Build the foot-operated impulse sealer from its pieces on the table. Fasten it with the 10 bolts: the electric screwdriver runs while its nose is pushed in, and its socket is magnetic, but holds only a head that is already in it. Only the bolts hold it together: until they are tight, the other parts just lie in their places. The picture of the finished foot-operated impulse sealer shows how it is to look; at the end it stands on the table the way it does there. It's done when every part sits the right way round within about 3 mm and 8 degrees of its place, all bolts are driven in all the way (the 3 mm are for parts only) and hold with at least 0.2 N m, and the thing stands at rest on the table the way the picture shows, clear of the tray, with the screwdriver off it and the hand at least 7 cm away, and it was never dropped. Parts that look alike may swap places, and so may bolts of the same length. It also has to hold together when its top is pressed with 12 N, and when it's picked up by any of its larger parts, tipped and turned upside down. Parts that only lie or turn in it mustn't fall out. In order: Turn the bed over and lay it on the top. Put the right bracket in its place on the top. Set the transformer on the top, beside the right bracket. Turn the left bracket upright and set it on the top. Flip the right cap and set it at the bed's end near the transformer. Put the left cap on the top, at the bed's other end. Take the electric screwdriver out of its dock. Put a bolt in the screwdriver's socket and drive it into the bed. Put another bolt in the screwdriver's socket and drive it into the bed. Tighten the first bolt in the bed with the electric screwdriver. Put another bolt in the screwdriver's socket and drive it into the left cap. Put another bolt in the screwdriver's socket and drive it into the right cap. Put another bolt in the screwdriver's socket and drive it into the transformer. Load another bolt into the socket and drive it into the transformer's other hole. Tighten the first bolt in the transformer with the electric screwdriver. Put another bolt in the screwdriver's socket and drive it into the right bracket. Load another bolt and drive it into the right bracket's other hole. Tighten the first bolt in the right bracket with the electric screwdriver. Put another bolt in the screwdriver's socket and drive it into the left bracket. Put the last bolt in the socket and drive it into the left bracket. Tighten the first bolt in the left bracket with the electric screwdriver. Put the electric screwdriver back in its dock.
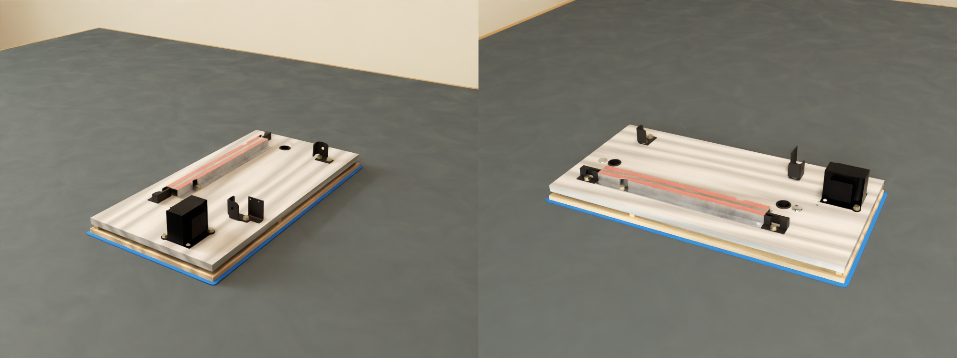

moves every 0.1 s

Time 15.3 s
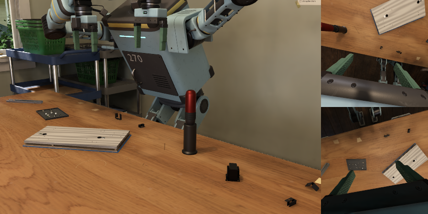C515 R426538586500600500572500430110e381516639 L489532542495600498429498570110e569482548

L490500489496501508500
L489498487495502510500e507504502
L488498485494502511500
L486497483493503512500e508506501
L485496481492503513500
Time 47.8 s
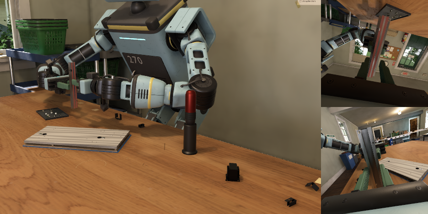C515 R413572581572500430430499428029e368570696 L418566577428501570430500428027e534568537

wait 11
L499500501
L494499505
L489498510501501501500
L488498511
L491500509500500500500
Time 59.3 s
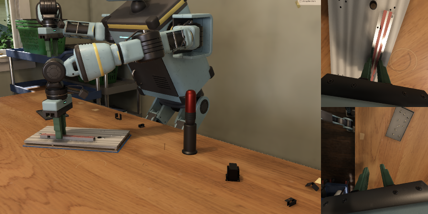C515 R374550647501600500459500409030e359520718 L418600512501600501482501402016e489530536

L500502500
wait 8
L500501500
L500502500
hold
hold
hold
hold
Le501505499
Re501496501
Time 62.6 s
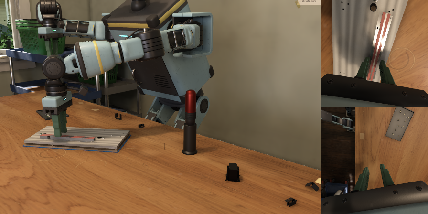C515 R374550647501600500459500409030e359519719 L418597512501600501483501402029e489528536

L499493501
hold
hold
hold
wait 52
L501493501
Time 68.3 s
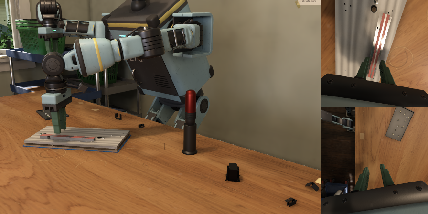C515 R374550647501600500459500409030e359519719 L418595513501600501482501402029e489527536

L502483502
L509482513499500498500
L519491529499501496500
L526498538499501495500
L528501540499501495500
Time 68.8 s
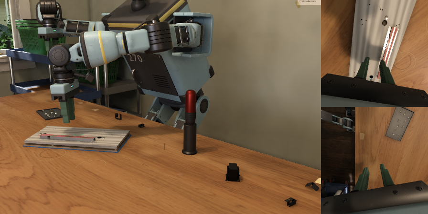C515 R374550647501600500459500409030e359519719 L425589523506600499481500402029e497522532

L528502541499501495500
L528502542499501495504e515492495
L528502542499502495500
L528501543500502495497
L528502543500501495500
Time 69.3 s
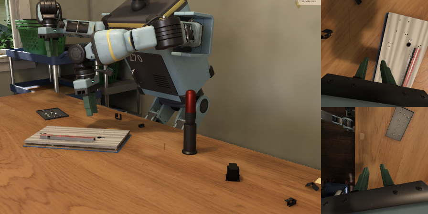C515 R374550647501600500459500409030e359519719 L439590546514599496478499402030e505519530

L527503542499501495500
L527503542499501495500e498497501
L527502542500501495500
L527501542500501495500
L527502542499501494500
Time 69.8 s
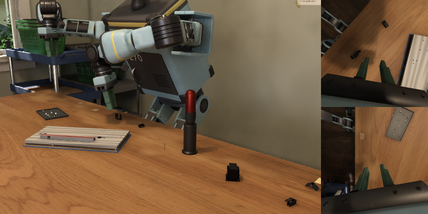C515 R374550647501600500459500409030e359519719 L454591569522597494476499403030e504518530

L521501535499501495500e486499505
L515501525
L508500514500500498500
L504500505
hold
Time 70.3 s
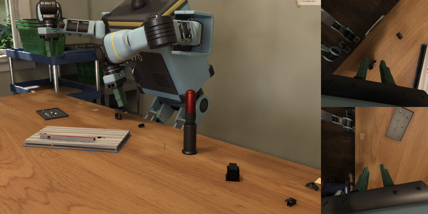C515 R374550647501600500459500409030e359519719 L461591580527596492476499403030e499518532

hold
hold
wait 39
L500501500501501500496
L500502500502505502500
L499504499504511504492
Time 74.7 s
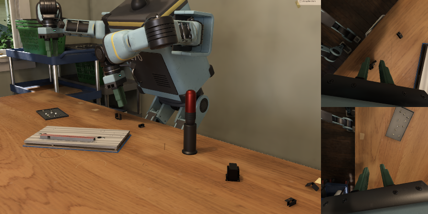C515 R374550647501600500459500409030e359519719 L461592580526596493472501404026e500518531

L499506498505519505500
L499507497507524507495
L498508497507527508500
L498508497506528508500
L498508497505527508500e517503495
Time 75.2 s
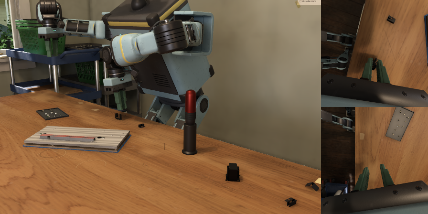C515 R374550647501600500459500409030e359519719 L460595579511599496433504425013e508522529

L499508497504526509500
L499507498503522508500
L500505499502516505503
L500502499501509502500
L499500500500503501495
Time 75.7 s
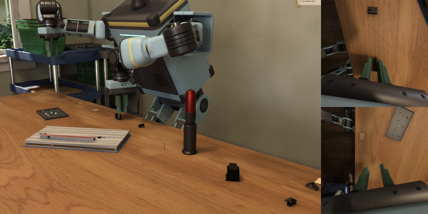C515 R374550647501600500459500409030e359519719 L460598578499600499412499453016e515523527

hold
L500500500
hold
hold
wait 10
L500503500
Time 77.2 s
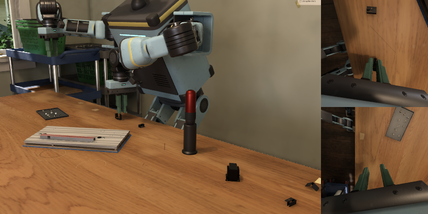C515 R374550647501600500459500409030e359519719 L460598578499600499412498453011e515523527

L500510499
L500514499
L500513500
L500509500
hold
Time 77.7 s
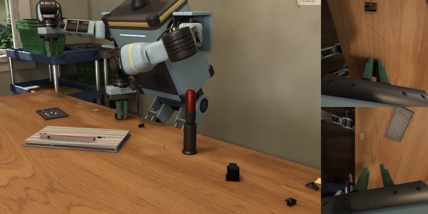C515 R374550647501600500459500409030e359519719 L460604577499600499412498453011e514527527

hold
hold
hold
Le504510500
hold
hold
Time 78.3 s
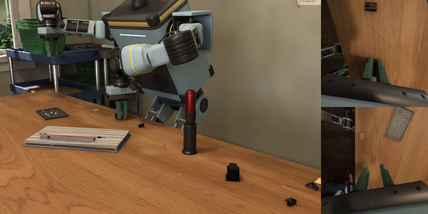C515 R374550647501600500459500409030e359519719 L460604577499600499412498453011e515530527

L500500500500500500489
hold
hold
hold
hold
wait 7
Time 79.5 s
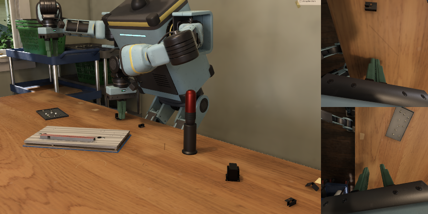C515 R374550647501600500459500409030e359519719 L460604577499600499412498453000e515530527

L499494500
L499483499
L498479495500493500500
L497484489500482500500
L496491485501474500500
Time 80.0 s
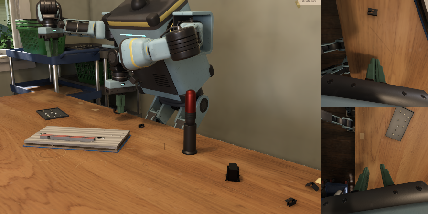C515 R374550647501600500459500409030e359519719 L459597575499600499418498442000e517526527

L495496483501471500500
L496498483500470500500e507498499
L496498482500470500500
L496498482500471500500
L495498483500471500500
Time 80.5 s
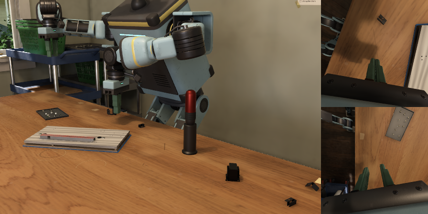C515 R374550647501600500459500409030e359519719 L457595566499600499461499408000e522526526

L495498484500471500500
L496498484500471500500e504498500
L496498484500471500500
L495498484500471501500
L496499484500471500500
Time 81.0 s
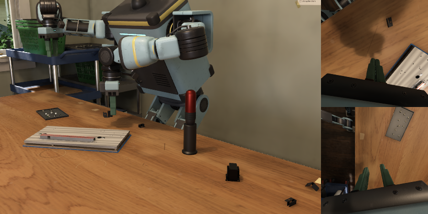C515 R374550647501600500459500409030e359518719 L454594557499600499516500401000e524526526

L495498483500470500500
L495498483500470500500e501498499
L495498483500471500500
L495497483500471500500
L495497483500471500500
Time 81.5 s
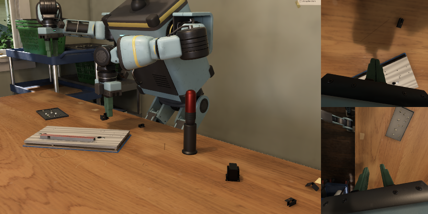C515 R374550647501600500459500409030e359519719 L451593548499600499566500425000e525526526

L496499483500471500500
L495499483500470500500e499498500
L495499483500471500500
L495498484500472500500
L496503487500477500500
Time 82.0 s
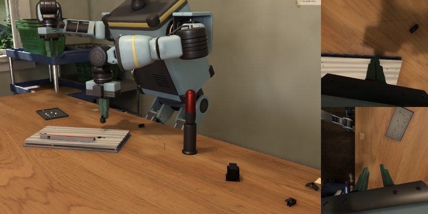C515 R374550647501600500459500409030e359519719 L449592538500600500596500471000e524526526

L498511493500487500500
L499513498499495500500
L500507499
hold
hold
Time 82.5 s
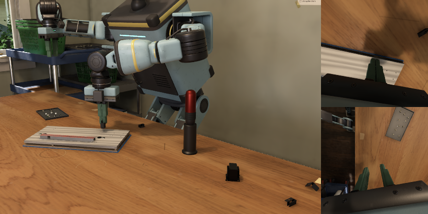C515 R374550647501600500459500409030e359519719 L449596536500600499598500483000e524528526

hold
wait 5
L500502500
L500506500500500501500
L499508499
L500507499
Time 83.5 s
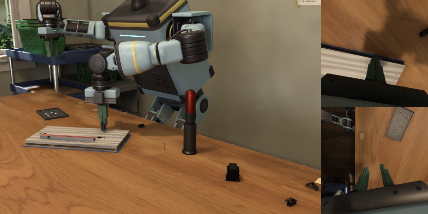C515 R374550647501600500459500409030e359519719 L448598536499600499598501482000e524529526

L500504500
L500503500
hold
hold
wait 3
Le502513502
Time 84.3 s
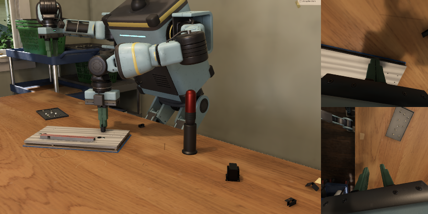C515 R374550647501600500459500409030e359519719 L448600536499600499598501482000e524530526

hold
hold
hold
hold
L500501500500500500514
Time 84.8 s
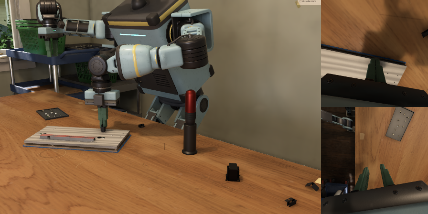C515 R374550647501600500459500409030e359518719 L448600536499600499598501482000e524533527

L500501500500500500509
hold
hold
hold
hold
L500498500
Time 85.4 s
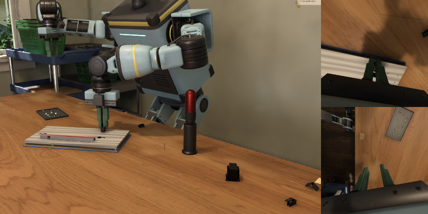C515 R374550647501600500459500409030e359518719 L448600536499600499598501482008e524533527

L500493501
L501488501500500500505
L500486500
L500487500
hold
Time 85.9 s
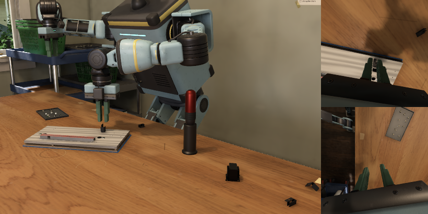C515 R374550647501600500459500409030e359518719 L448594536499600499598501482013e525531526

L500498500
hold
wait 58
L500498500500500500505
L500490500
L502480499500500500507
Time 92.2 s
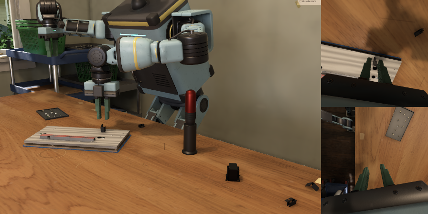C515 R374550647501600500459500409030e359518719 L449591536499600499598501482024e525530526

L512472493501500500500
L522468487501501500513
L527467483502502499500
L528467481502502499511
L529468480502502499500
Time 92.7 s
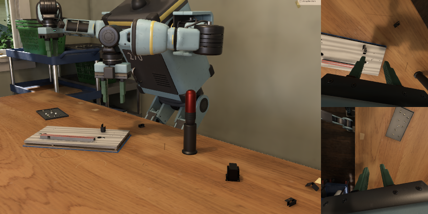C515 R374550647501600500459500409030e359518719 L461573528500600501598501480049e537523526

L530468480502502499506e528486503
L530469480
L530469480501501499500
L529469480501502500500
L527472482502502499500
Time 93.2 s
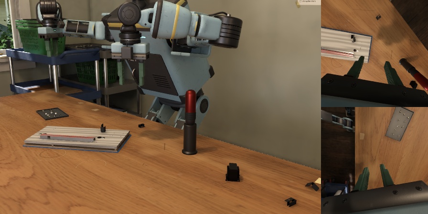C515 R374550647501600500459500409030e359519719 L477557518500600504597501477055e551518528

L520477486
L513484490
L506492495
L502497498
hold
hold
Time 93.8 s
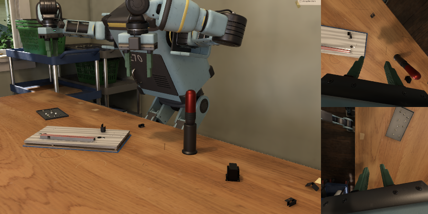C515 R374550647501600500459500409030e359519719 L482551514501600505597500476055e554516529

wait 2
B500502500
B500506500
B500509500
B500513500
B500517500
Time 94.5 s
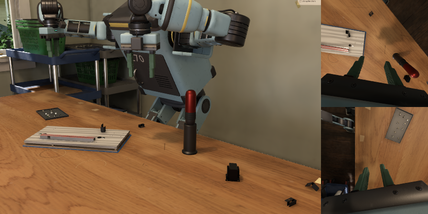C515 R377550644501600500459500409030e362519716 L485551512501600505597500476055e556516527

B500520500
B500523500
B500526501
B501528501
B501530500
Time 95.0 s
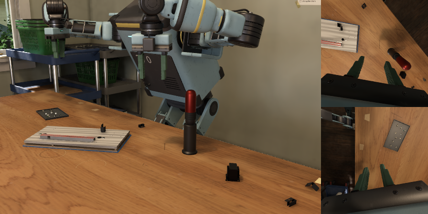C515 R386550635501600500459500409030e371519707 L494550503501600505597500476055e566516518

L500500500501501500500 B500533500
L500500500 B500535500
B500536500
B500538500
B500539501
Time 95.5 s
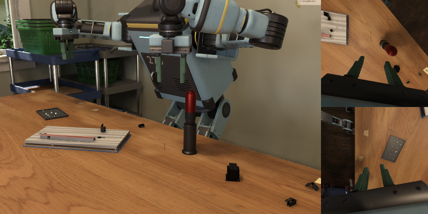C515 R399550622501600500459500409030e385519693 L508551489501600506597500476055e579516504

B501538501
B501538500
B500538500
B500538501
B500537501
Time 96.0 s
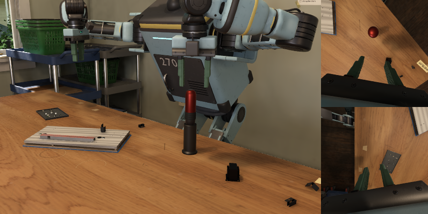C515 R414550606501600500459500409030e399519678 L523551474501600506597500476055e595516490

B500536500
B500534500
B501532500
B501529500
B500527500
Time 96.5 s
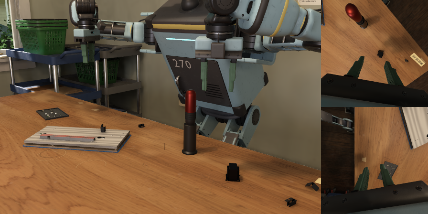C515 R427550593501600500459500409030e412519665 L536551461501600506597500476055e608516477

B500524501
B500521501
B500518500
B500515500
B500511500
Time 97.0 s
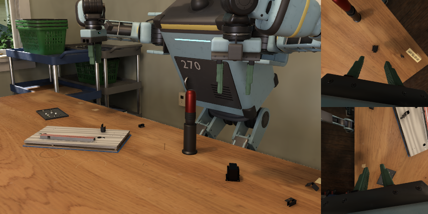C515 R435550586501600500459500409030e420519658 L544551454501600506597500476055e616516469

B500507500
B500504500
hold
hold
hold
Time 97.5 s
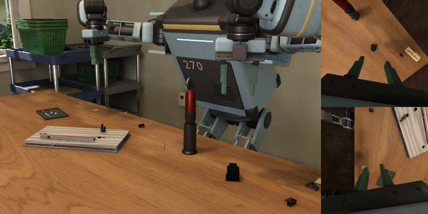C515 R437550584501600500459500409030e422519656 L546551452501600506597500476055e617516468

hold
hold
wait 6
L500503500
L500511499
L501521498
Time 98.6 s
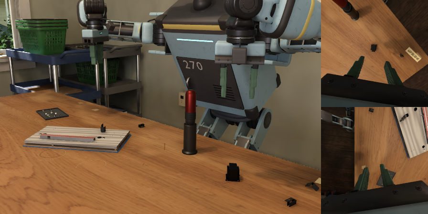C515 R437550584501600500459500409030e422519656 L546554452501600506597500476055e617517468

L501531498
L501537498
L500541497
L500542498
L500540498499500500500
